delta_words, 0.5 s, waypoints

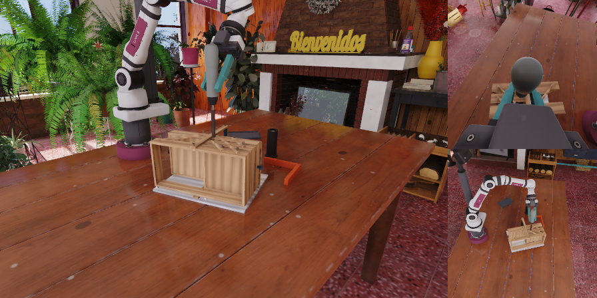R -31 92 675, -33 77 -55, -86 0 52, 29. Camera 395, 0 36 93, 100 1 0

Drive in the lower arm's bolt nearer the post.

R right 17 up 16 near 46 tipaway 0 close 29
